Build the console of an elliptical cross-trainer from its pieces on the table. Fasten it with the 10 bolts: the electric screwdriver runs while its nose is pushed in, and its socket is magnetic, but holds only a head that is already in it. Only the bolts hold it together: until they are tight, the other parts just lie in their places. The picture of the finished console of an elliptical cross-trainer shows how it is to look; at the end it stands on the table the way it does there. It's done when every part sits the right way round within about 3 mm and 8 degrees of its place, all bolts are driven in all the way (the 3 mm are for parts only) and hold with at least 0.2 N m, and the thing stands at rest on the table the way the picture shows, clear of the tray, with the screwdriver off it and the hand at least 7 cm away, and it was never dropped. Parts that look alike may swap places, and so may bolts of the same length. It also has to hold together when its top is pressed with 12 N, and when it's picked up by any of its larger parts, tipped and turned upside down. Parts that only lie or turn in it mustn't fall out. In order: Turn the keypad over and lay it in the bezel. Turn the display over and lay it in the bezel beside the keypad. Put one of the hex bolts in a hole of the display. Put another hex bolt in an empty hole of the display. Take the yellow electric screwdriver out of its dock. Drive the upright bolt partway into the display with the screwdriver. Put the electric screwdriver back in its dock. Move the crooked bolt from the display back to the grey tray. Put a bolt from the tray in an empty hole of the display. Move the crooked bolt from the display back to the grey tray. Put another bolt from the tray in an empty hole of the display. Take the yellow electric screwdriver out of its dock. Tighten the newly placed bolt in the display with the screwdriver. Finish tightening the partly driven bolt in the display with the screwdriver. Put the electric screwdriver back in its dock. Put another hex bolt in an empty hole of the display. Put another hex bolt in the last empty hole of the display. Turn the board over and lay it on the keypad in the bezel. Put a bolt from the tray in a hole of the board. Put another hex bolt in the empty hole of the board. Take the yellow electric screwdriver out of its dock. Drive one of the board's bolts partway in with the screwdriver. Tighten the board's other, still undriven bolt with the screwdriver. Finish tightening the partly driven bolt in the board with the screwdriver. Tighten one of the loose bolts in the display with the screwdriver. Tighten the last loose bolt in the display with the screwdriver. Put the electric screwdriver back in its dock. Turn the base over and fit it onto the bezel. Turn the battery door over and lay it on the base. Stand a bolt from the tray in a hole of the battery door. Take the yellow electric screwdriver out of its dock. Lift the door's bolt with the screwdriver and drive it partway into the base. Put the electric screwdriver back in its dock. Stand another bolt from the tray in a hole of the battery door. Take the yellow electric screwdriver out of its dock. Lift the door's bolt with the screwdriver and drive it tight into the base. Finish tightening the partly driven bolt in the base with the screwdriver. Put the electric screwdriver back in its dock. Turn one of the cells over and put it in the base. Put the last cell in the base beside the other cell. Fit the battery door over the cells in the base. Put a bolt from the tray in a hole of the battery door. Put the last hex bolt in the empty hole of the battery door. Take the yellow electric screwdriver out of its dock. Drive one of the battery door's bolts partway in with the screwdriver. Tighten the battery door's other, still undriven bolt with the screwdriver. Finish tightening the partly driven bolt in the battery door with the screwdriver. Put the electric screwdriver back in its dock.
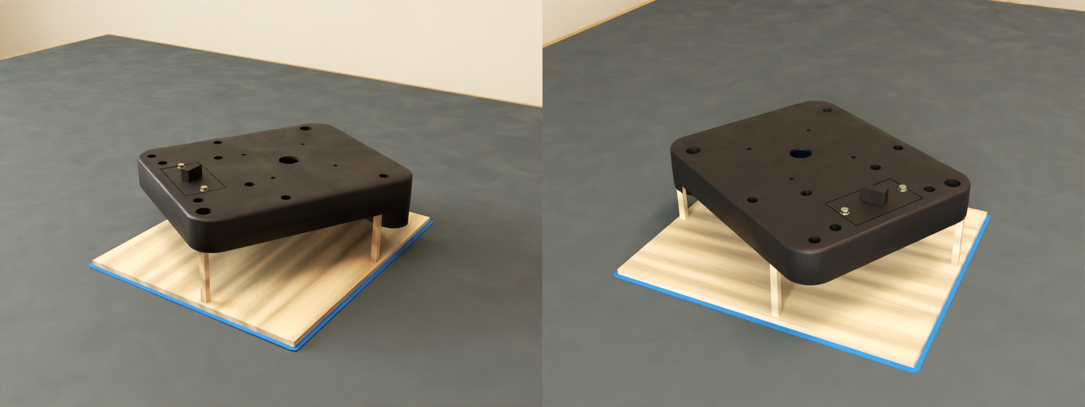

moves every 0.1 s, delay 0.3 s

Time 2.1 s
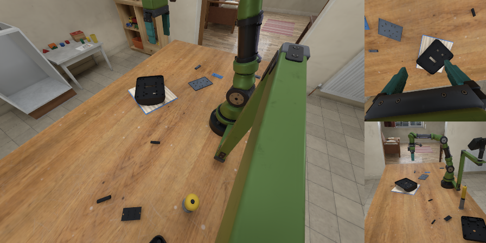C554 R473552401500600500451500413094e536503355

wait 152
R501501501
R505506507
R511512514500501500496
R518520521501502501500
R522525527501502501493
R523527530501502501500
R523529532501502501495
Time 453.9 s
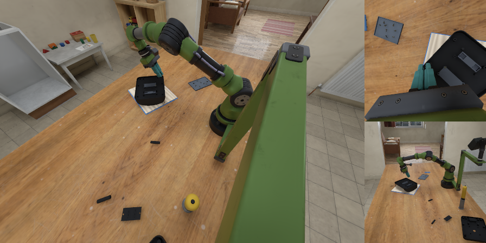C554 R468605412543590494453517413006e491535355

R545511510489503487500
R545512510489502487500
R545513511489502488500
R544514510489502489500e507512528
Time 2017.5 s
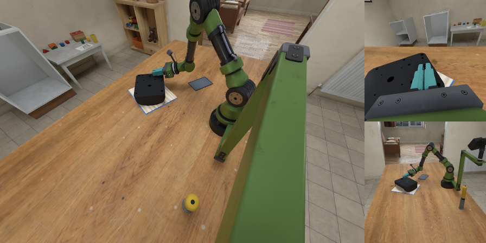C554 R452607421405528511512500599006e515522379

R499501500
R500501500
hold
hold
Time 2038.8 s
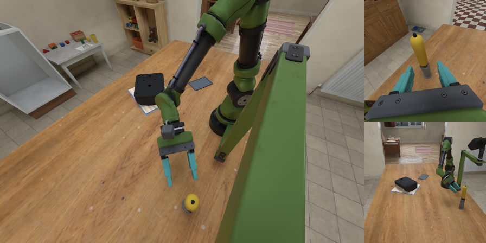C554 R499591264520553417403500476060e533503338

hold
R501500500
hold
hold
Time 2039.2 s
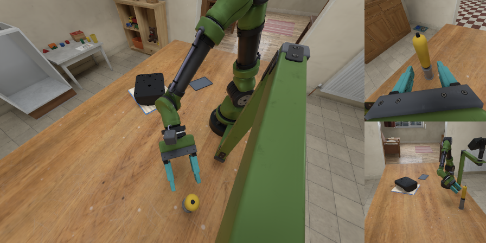C554 R500592262523553418404500473060e532504337

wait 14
R501501498
R502505492
R504508487
R504510484501500500500
R504511483
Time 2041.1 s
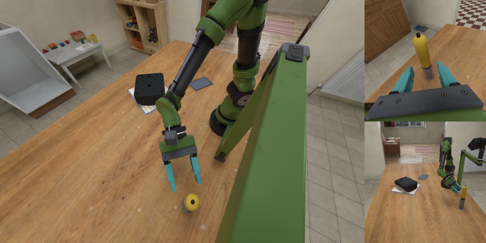C554 R501592262523553418404500473060e532504337

R504510485e492504490
R503507489
R502505492
R502503495
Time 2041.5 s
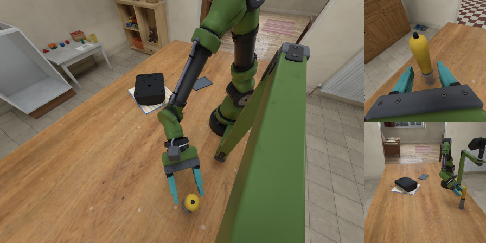C554 R503597255523554419404500473060e527505334

R501502497
R501502498
hold
hold
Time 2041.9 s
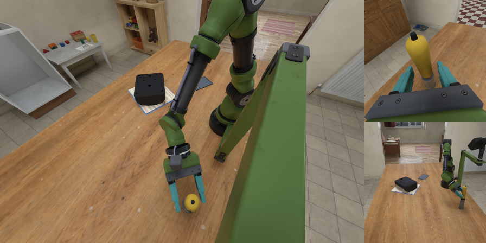C554 R504599251523554419404500473060e525506331

R500500500500500500460
R500500500500500500460
R500500500500500500460
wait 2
R500500500500500500460
R500500500500500500467
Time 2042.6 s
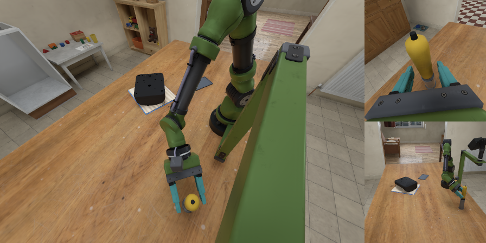C554 R504599251523554419404500473060e525507331

hold
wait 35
R500492501
R499482501
R499467501
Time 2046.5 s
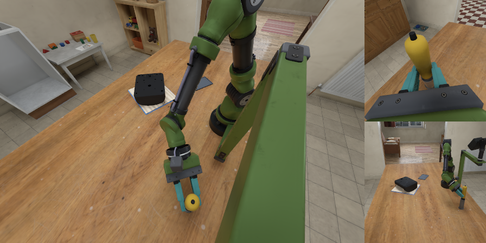C554 R504599251523554419404500473033e525507331

R499457501
R499459501
R499467500
R497476503499501500500
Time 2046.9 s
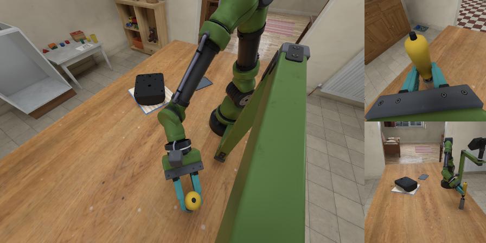C554 R504589252523554419404500473033e531504333

R495482509499502500500
R492489520500505500500
R490494531500508500500
R488497539500510500500
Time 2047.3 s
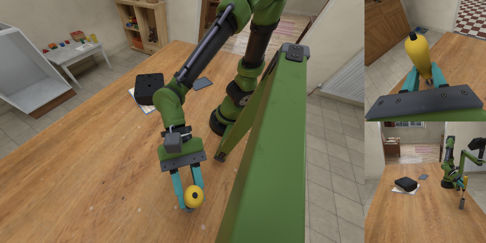C554 R503576253522553418403500474033e542501336

R486499544500511500500
R485499547500511500500
R484499548500512500500
R484499549500512500500
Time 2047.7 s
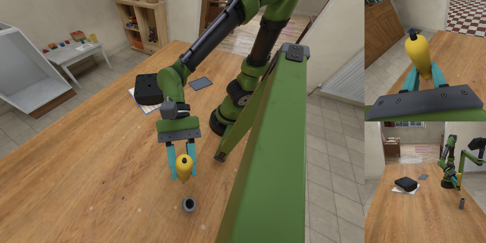C554 R498573267511554416401500487033e551500339

R484500549499512500500
R483499549499512500500
R482498549500512500500
R483498549500512500500
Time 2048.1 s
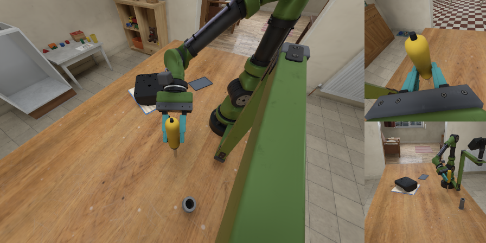C554 R491573289496554416400500505033e558500341

R484499549500512500500
R484500550500512500500
R484500550500512500500
R483499550500512500500
